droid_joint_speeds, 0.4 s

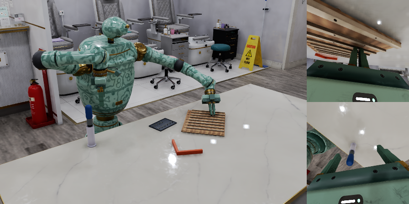R joints 148 64 -122 106 -108 115 -51, 465 -361 281, 0 0 -100, 76 -65 0, 110. L joints 66 53 -63 71 112 -53 150, 654 342 30, 49 -45 -75, 70 71 3, 6. Torso joints 239. Base. Camera 1573 -1183 816, -63 68 -38, 73 68 0

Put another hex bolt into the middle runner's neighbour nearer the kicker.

[0.00, 0.00, 0.00, 0.00, 0.00, 0.00, 0.00, 0.00, 0.01, 0.00, 0.00, 0.00, 0.00, -0.01, 0.01, 0.81, 0.000, 0.000, 0.000, 0.000]
